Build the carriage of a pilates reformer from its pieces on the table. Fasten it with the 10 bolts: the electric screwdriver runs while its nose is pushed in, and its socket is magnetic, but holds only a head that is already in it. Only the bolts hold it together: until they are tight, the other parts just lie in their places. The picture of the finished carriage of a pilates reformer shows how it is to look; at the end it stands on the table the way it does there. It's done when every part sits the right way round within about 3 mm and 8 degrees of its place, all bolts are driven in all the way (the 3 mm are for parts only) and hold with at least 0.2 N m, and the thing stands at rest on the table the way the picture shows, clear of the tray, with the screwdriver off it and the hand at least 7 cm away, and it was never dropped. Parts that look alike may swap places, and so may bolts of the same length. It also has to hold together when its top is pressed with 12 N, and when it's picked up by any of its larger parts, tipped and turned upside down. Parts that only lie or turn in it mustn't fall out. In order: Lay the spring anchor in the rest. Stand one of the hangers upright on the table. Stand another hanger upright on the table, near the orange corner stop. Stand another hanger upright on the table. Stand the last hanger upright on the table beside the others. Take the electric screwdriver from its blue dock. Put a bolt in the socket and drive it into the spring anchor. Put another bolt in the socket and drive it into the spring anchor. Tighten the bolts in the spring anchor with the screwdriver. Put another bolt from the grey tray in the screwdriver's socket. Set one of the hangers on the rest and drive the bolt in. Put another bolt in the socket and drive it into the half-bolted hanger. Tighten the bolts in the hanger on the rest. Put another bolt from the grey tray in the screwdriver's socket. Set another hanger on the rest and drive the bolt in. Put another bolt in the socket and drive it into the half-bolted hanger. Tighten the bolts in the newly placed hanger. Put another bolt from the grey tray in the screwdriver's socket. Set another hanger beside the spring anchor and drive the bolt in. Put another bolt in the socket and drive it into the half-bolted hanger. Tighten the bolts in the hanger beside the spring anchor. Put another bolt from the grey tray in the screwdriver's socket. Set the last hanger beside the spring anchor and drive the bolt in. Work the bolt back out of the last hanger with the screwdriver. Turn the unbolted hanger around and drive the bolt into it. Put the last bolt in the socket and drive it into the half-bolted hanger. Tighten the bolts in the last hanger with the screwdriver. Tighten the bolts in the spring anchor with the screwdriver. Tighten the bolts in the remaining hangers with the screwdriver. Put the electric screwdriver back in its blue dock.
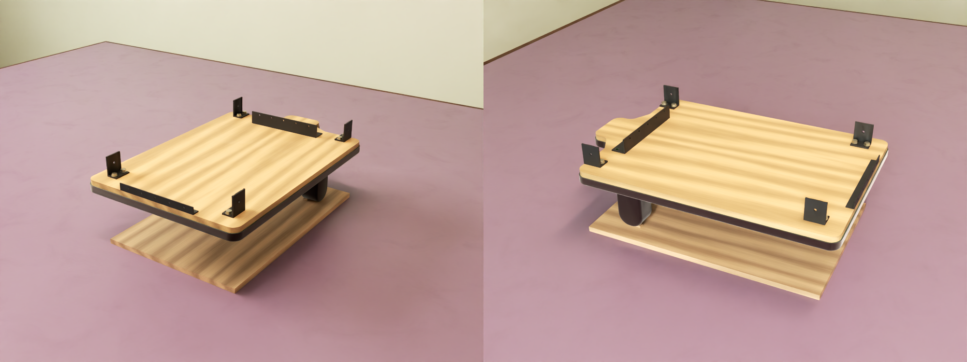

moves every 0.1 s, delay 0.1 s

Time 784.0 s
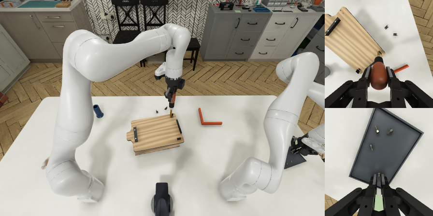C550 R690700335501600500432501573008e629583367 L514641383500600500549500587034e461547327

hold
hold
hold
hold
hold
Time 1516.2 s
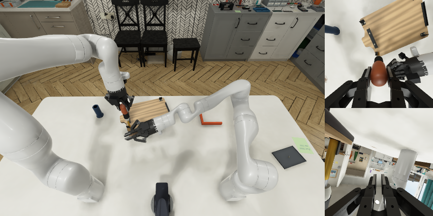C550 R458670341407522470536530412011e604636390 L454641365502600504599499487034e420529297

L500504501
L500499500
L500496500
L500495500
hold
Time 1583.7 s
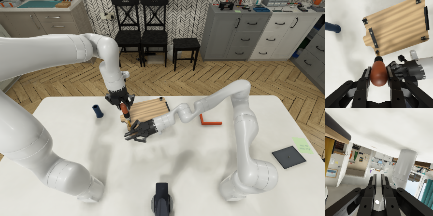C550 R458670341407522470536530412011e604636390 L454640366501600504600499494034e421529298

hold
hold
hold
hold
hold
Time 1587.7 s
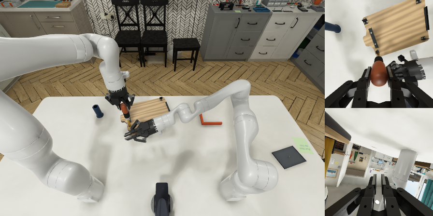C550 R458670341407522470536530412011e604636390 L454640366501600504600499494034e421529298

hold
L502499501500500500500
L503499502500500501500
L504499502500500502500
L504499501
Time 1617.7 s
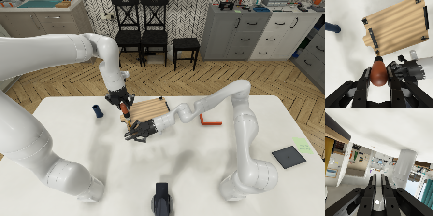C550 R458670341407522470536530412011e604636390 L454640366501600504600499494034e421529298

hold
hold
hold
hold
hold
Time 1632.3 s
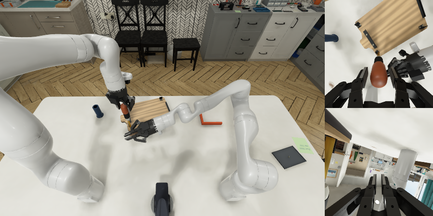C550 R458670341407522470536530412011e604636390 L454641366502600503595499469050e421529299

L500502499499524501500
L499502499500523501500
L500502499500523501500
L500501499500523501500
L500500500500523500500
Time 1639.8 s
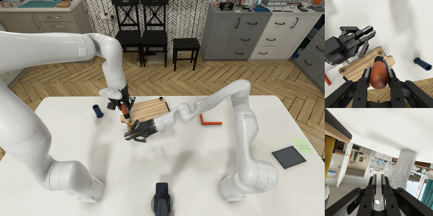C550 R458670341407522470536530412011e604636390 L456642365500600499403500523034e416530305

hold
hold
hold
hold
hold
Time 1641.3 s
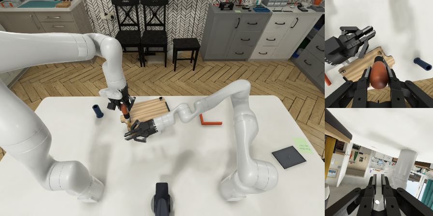C550 R458670341407522470536530412011e604636390 L456642365500600499403500523034e416530305

hold
hold
hold
hold
hold
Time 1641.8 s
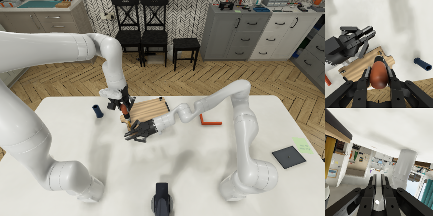C550 R458670341407522470536530412011e604636390 L456642365500600499403500523034e416530305

hold
hold
hold
hold
hold
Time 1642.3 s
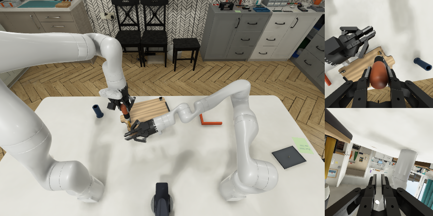C550 R458670341407522470536530412011e604636390 L456642365500600499403500523034e416530305

hold
hold
hold
hold
hold
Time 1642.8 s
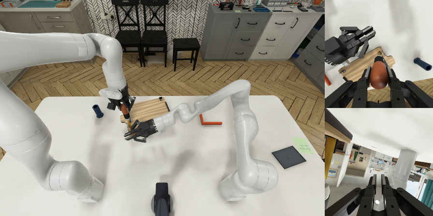C550 R458670341407522470536530412011e604636390 L456642365500600499403500523034e416530305

hold
hold
hold
hold
hold
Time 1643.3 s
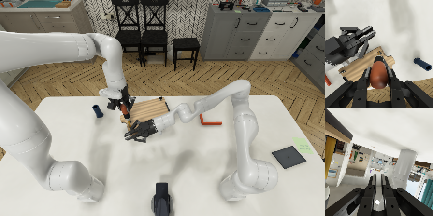C550 R458670341407522470536530412011e604636390 L456642365500600499403500523034e416530305

hold
hold
hold
hold
hold
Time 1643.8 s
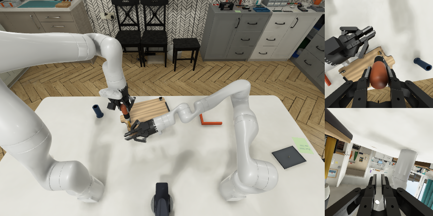C550 R458670341407522470536530412011e604636390 L456642365500600499403500523034e416530305

hold
hold
hold
hold
hold
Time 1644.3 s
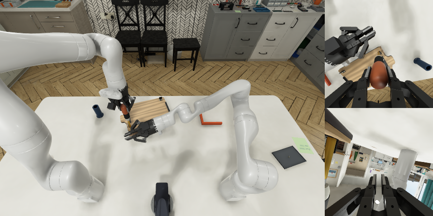C550 R458670341407522470536530412011e604636390 L456642365500600499403500523034e416530305

hold
hold
hold
hold
hold
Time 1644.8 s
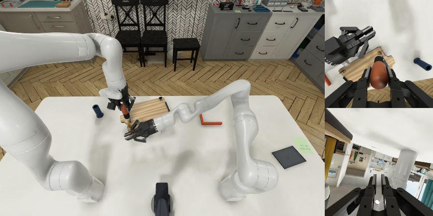C550 R458670341407522470536530412011e604636390 L456642365500600499403500523034e416530305

hold
hold
hold
hold
hold
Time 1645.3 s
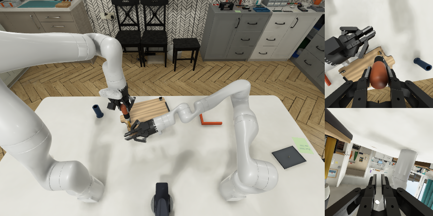C550 R458670341407522470536530412011e604636390 L456642365500600499403500523034e416530305

hold
hold
hold
hold
hold
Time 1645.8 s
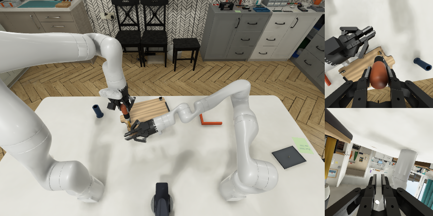C550 R458670341407522470536530412011e604636390 L456642365500600499403500523034e416530305

hold
hold
hold
hold
hold
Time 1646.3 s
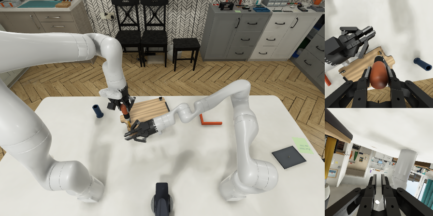C550 R458670341407522470536530412011e604636390 L456642365500600499403500523034e416530305

hold
hold
hold
hold
hold
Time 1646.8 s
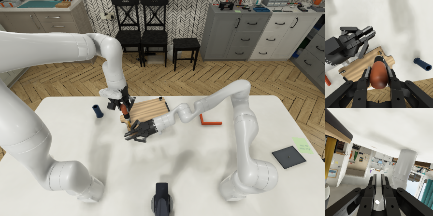C550 R458670341407522470536530412011e604636390 L456642365500600499403500523034e416530305

hold
hold
L501500501
hold
hold
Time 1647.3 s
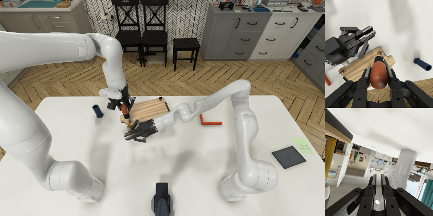C550 R458670341407522470536530412011e604636390 L456642365500600499403500523034e416530305

hold
hold
hold
hold
hold
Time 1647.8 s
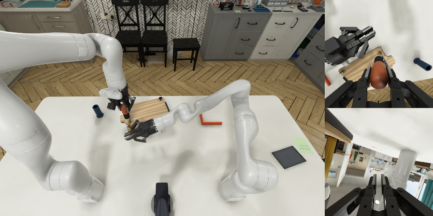C550 R458670341407522470536530412011e604636390 L456642365500600499403500523034e416530306

hold
hold
hold
hold
hold
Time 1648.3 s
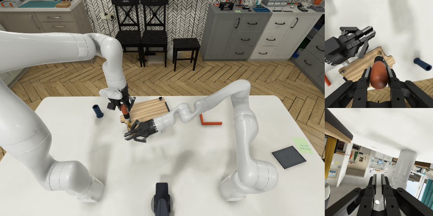C550 R458670341407522470536530412011e604636390 L456642365500600499403500523034e416530306

hold
hold
L500499500501493500500
L500499500501484500500
L500499500500478500500
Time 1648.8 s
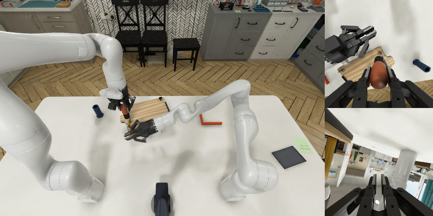C550 R458670341407522470536530412011e604636390 L456642365500600499401500516034e416530305

L500499500500477500500
L500499500500476500500
L500499500500476500500
L500499501500477500500
L501500500500477500500
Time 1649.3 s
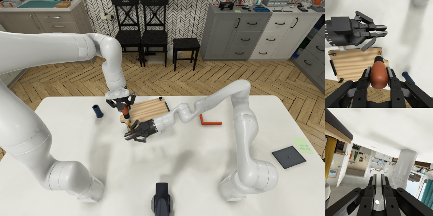C550 R458670341407522470536530412011e604636390 L456642365500600499404500472034e417530305

L501499500500477500500
L501499500500477500500
L501499500500477500500
L501499501500477500500
L501499501500477500500
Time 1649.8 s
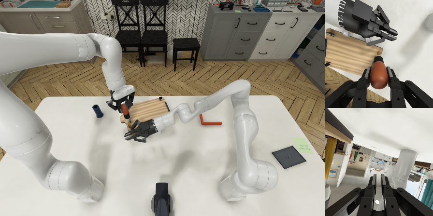C550 R458670341407522470536530412011e604636390 L456642365501600499424500435034e418530304

L501499501501477500500
L501499501501477500500
L501499502500476500500
L501499501500476500500
L501499501501477500500
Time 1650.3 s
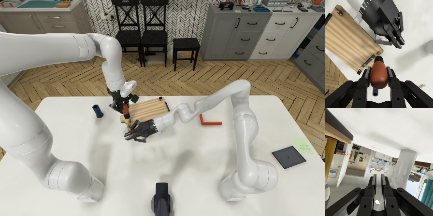C550 R458670341407522470536530412011e604636390 L456642366501600499455500411034e419530303

L501499501501477500500
L500500502500477500500
L501500502500477500500
L501500502501477500500
L501500502501477500500
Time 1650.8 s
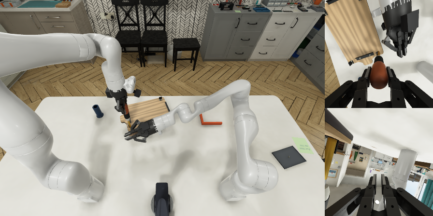C550 R458670341407522470536530412011e604636390 L455642366501600500501500400034e420530303

L501499502500477500500
L502499502500477500500
L501500502501476500500
L501500501501477500500
L501500501501477500500
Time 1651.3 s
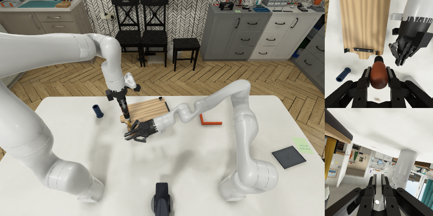C550 R458670341407522470536530412011e604636390 L455642366500600500544500410034e420530302

L501500502501477500500
L501500502500477500500
L501500502500477500500
L502500501500476500500
L502500502500476500500
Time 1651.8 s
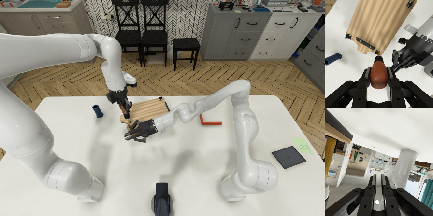C550 R458670341407522470536530412011e604636390 L454642366500600500577500437034e421530302

L501499502500477500500
L501500502501477500500
L500500502501477500500
L500500502501477500500
L500499502500477500500
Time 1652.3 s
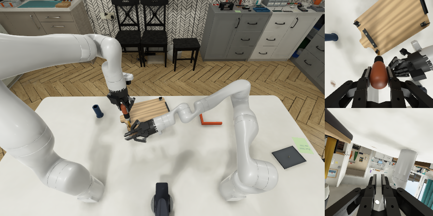C550 R458670341407522470536530412011e604636390 L454642365500600500596500471034e422530301

L501500502501477500500
L501500502501477500500
L501500502501477500500
L500499502500476499500
L501500502501476499500
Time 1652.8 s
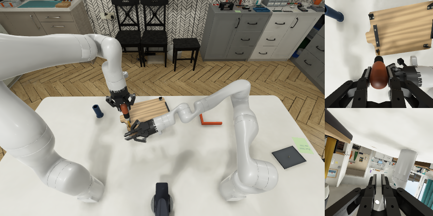C550 R458670341407522470536530412011e604636390 L454642365499600500598501519034e422530301

L501500501501477500500
L501500501501477500500
L500499502500477499500
L500499502500477499500
L500500502500477500500
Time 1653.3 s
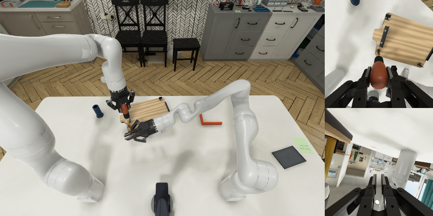C550 R458670341407522470536530412011e604636390 L454642365499600500581501558034e423530301

L501500501501477500500
L500500501501476500500
L500499502500476499500
L500499502500477499500
L500499501500477500500
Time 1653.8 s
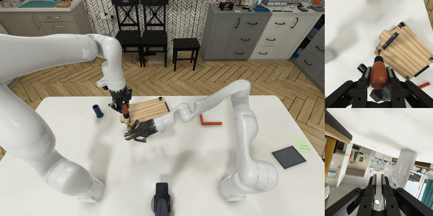C550 R458670341407522470536530412011e604636390 L454642365499600499548501587034e424530301

L500500501501477500500
L500499501500477500500
L500499501500477500500
L500500501500477499500
L500500501500477500500
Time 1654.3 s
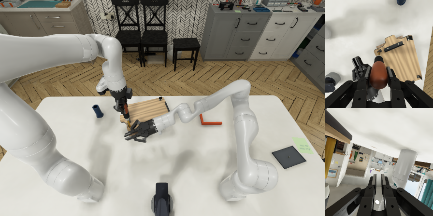C550 R458670341407522470536530412011e604636390 L454642364499600500508501600034e424530300

L500499501500476500500
L500499500500476499500
L501499500500477500500
L501499501500477500500
L500499501500477499500
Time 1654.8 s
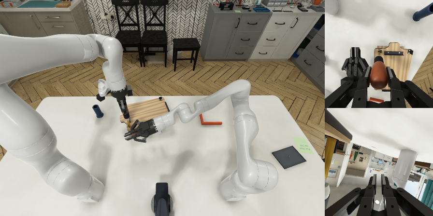C550 R458670341407522470536530412011e604636390 L455642364499600499464500593034e425530300

L501499500500477499500
L501499500500477500500
L500499500500477500500
L500499500500484499500
L500499500500493499500
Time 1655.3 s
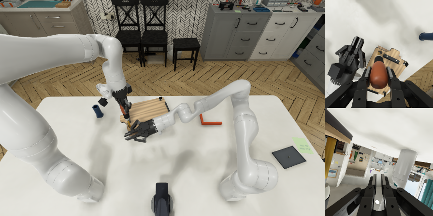C550 R458670341407522470536530412011e604636390 L455642364499600499429500571034e426530300

hold
hold
hold
hold
hold
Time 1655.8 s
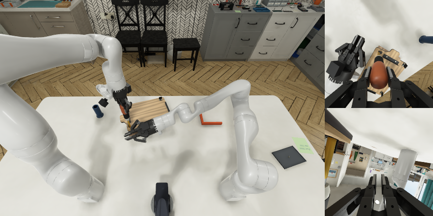C550 R458670341407522470536530412011e604636390 L455642364500600499427500568034e426530300

hold
hold
L501499500500500500500
hold
hold
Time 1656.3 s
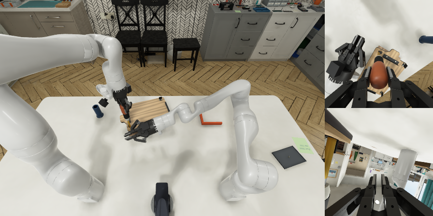C550 R458670341407522470536530412011e604636390 L455642364499600499427500568034e426530300

hold
hold
hold
hold
hold
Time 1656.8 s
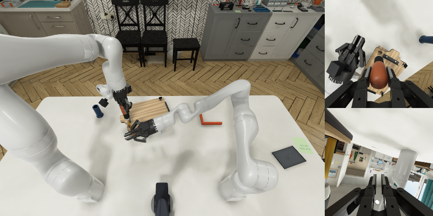C550 R458670341407522470536530412011e604636390 L455642364499600499427500568034e426530300

hold
hold
hold
hold
hold
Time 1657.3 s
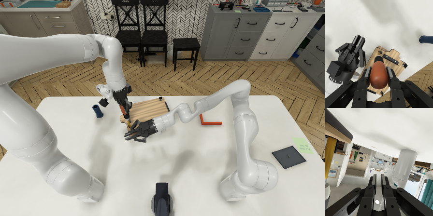C550 R458670341407522470536530412011e604636390 L455642364499600499427500568034e426530300

hold
hold
hold
hold
hold
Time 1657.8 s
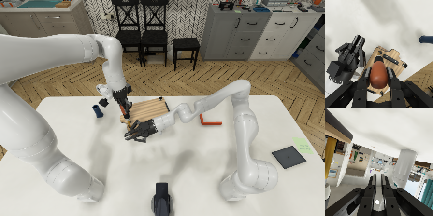C550 R458670341407522470536530412011e604636390 L455642364500600499427500568034e426530300

hold
hold
hold
hold
hold
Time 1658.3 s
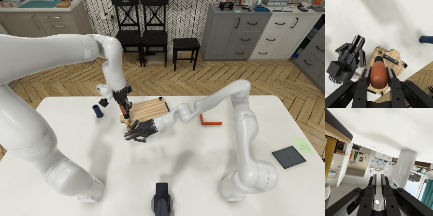C550 R458670341407522470536530412011e604636390 L455642364499600499427500568034e426530300

hold
hold
hold
hold
hold
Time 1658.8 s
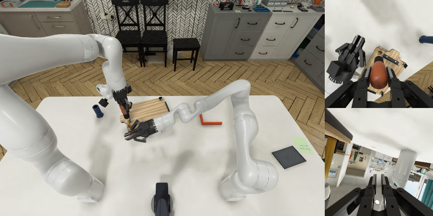C550 R458670341407522470536530412011e604636390 L455642364499600499427500568034e426530300

hold
hold
hold
hold
hold
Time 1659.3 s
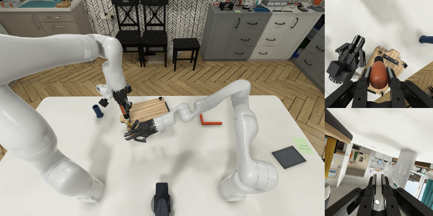C550 R458670341407522470536530412011e604636390 L455642364499600499427500568034e426530300

hold
hold
hold
hold
hold
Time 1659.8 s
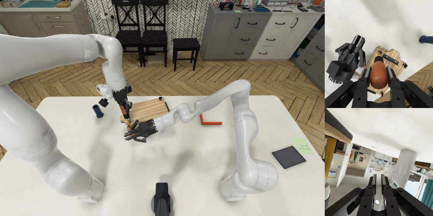C550 R458670341407522470536530412011e604636390 L455642364499600499427500568034e426530300

hold
hold
hold
hold
hold
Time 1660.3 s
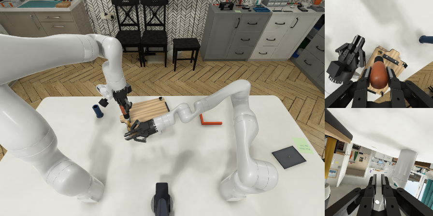C550 R458670341407522470536530412011e604636390 L455642364499600499427500568034e426530300

hold
hold
hold
hold
hold
